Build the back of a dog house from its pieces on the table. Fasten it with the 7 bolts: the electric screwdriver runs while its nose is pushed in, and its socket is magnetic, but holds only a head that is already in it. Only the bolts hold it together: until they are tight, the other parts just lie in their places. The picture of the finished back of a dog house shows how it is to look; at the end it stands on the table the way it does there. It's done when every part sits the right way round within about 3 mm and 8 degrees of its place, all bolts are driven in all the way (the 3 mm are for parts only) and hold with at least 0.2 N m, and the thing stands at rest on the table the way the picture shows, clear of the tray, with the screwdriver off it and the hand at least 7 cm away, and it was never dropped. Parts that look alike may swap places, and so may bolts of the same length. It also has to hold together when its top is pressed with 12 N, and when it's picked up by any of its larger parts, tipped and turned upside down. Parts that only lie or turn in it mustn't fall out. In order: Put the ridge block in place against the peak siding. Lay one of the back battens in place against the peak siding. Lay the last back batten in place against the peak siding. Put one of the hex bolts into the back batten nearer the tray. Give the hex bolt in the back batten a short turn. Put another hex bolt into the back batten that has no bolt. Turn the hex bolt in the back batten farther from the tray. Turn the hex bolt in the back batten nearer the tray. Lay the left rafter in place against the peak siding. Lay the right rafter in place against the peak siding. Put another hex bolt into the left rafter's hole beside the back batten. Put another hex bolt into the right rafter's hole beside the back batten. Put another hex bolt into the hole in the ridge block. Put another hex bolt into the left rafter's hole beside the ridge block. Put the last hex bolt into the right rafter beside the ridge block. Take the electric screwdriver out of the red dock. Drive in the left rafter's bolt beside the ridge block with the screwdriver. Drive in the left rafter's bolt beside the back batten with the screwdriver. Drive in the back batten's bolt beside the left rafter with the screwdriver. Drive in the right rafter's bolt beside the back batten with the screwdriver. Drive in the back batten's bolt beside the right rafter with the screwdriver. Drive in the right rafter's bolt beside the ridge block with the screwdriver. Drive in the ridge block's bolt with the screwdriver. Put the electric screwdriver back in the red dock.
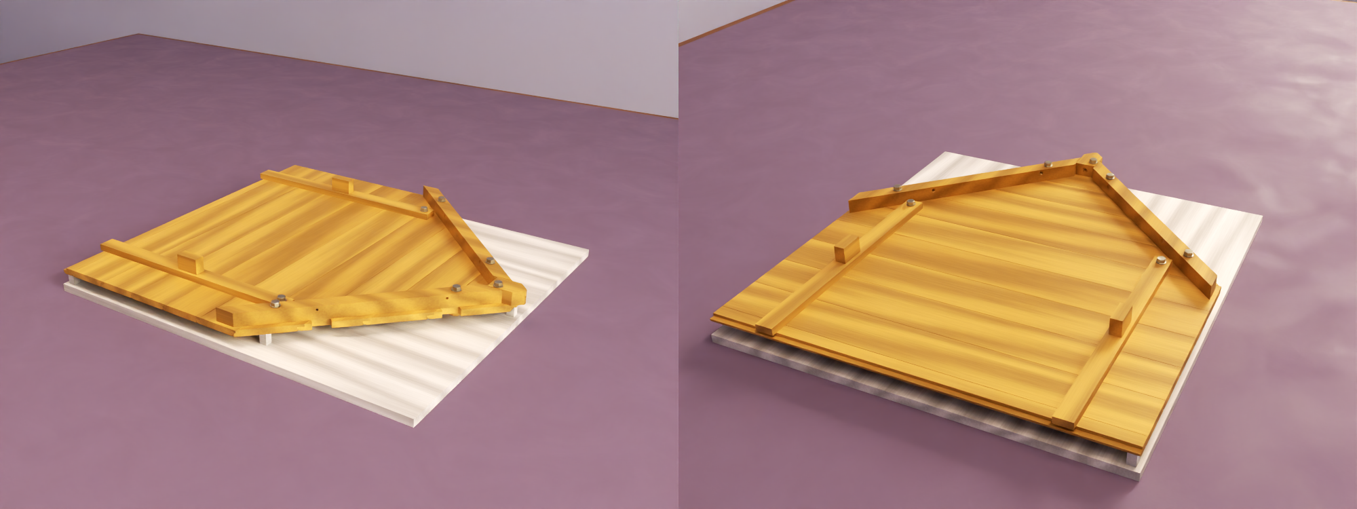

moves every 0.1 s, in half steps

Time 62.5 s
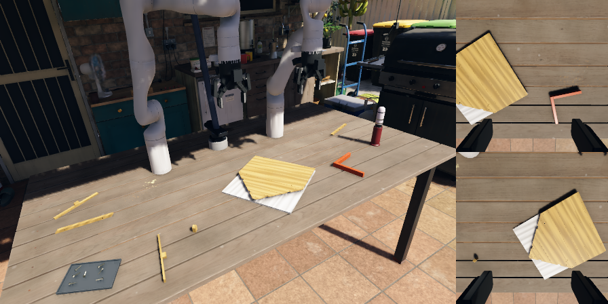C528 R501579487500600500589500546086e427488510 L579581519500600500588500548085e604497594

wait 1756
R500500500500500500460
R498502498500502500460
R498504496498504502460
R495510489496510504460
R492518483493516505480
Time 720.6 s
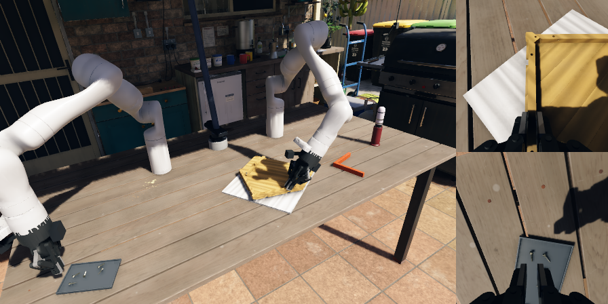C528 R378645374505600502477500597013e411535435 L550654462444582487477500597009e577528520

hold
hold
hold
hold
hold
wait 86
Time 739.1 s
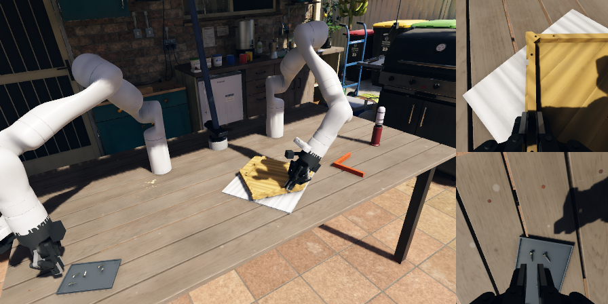C528 R378645374505600502477500597013e411535435 L550654462444582487477500597009e577528520

hold
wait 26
L500502500500500500514
L500502500500500500512
hold
L500500500
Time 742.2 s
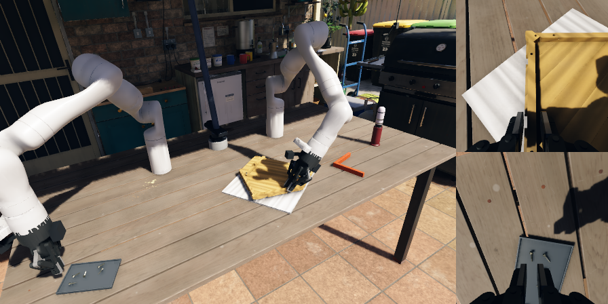C528 R378645374505600502477500597013e411535435 L550654462444582487477500597021e577528520

hold
R500508500 L500494500
R502516500 L500488500
R502528502 L502474500
R500534500 L504462502
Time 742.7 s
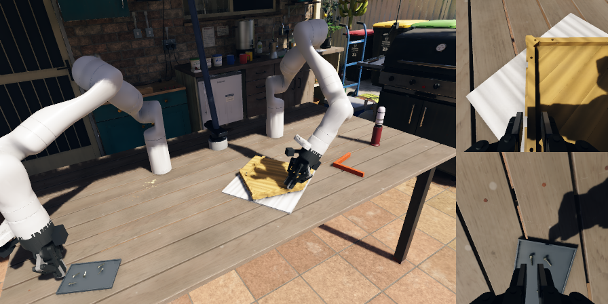C528 R378649374505600502477499597013e412536434 L550650462444582487477500597021e577526521

R500536498 L513462509502498498500
R500534498 L526470521504496496500
R500526500 L545474533505492494500e497468528
R500518500 L564474545505488492500
R500510500 L577474554507488491500
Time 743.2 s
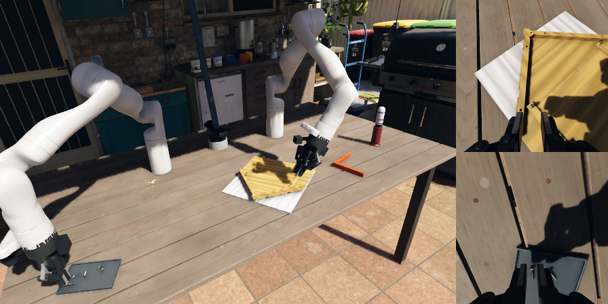C528 R378656374505600502477500597013e411540432 L561642470449585486470498595021e576518529

R500506502 L580472559507486491500
L582470559507486491500
Re506502499 L582472561507486491535e502468540
R500500500 L582472561509486489500
L584470561509486489500
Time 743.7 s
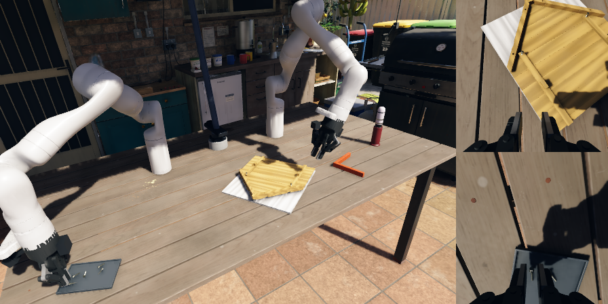C528 R378657374505600502477500597013e412540432 L583634487459590485457495590033e578508541

L586472561509486491500
L584472561507486491500
L582474561507486491500
L584472559507486489500e503484526
L586474559509486489500
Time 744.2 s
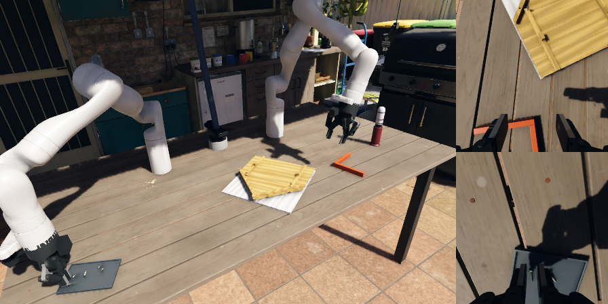C528 R378657374505600502477500597013e412541432 L604627502468594486446494584056e581502551

L584472559509486489500
L586472559509486491500
L584470561507486491500
L582472561507486491500e508494515
L582470561507486489500
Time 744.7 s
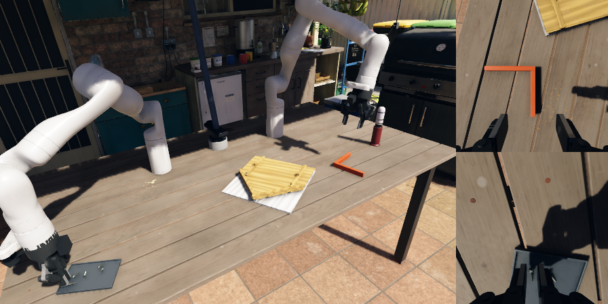C528 R378657374505600502477500597013e412541432 L627619519478597489434494575056e583500557

L582470561509486489500
L584470561509486491500
L584472561509486491500
L586472561507486491500e522506500
L586470559507486489500
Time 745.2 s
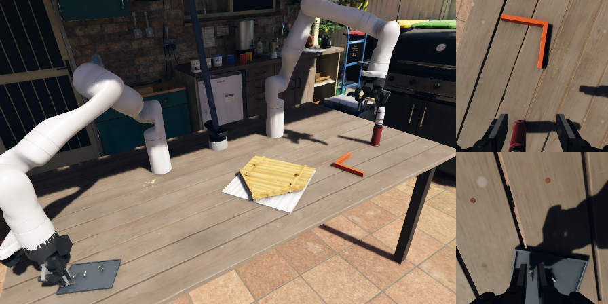C528 R378657374505600502477500597013e412541432 L652610537490599494423496564056e588500560

L588472562509486489500
L584472557507486491500
L578474557507486491500
L566476545507488491500
L552482538505490492500
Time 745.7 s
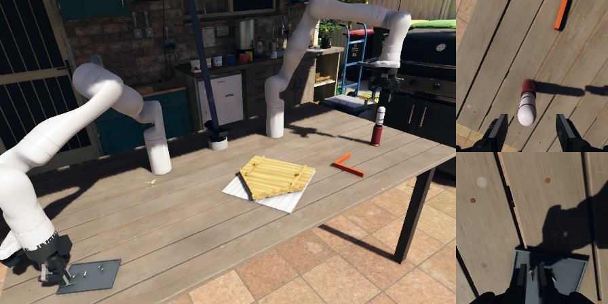C528 R378657374505600502477500597013e412541432 L670604551498600499417499555056e596502561

L533490526
L517496514502498498500
L506500501
Le497502492
L500500500
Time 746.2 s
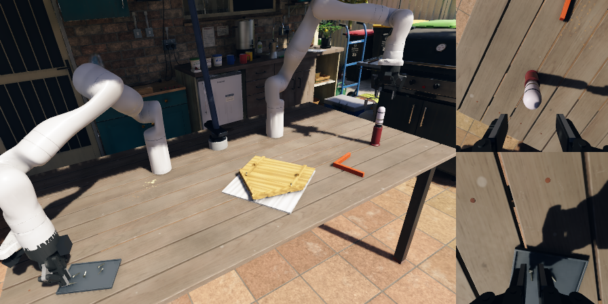C528 R378657374505600502477500597013e412541432 L676602554500600501415499553056e599504561

hold
hold
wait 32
R500502500
R502504500500496500500
R502508498500492500500
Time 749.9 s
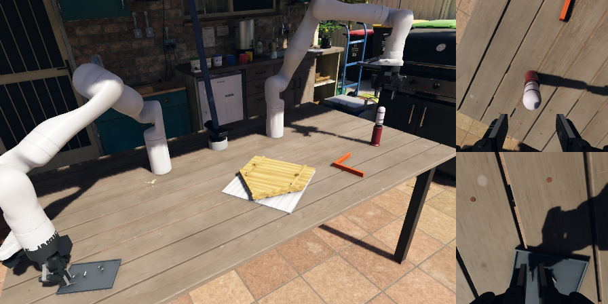C528 R378657374505600502476500597013e412541432 L675602554500600501415499553056e599504561

R500512498500490500500
R500512500
R500510500
R500506500
R500504500
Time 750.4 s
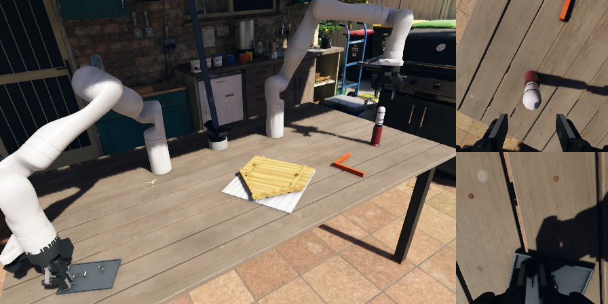C528 R378660374505600502472500596013e411542431 L675602554500600501415499553056e599504561

hold
R500500500500500500494
hold
hold
hold
hold
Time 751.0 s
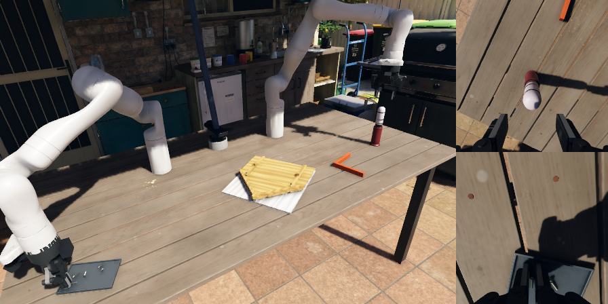C528 R378660374505600502472500596007e411542431 L675602554500600501415499553056e599504561

R500502500500500500497
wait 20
R500500500
R500496500
R500490500
R502474498
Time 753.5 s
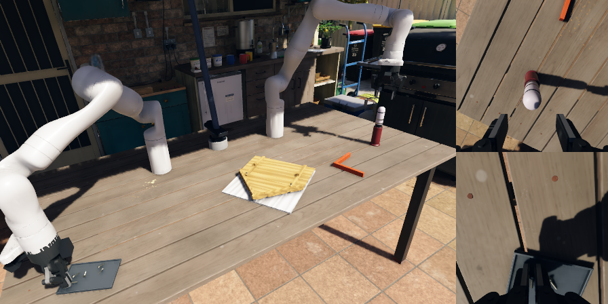C528 R378660374505600502472499596006e411542431 L675602554500600501415499553056e599504561

R502464500
R508466505500504498500
R514478516505512494500
R527488525507520493500
R539494534507524491500
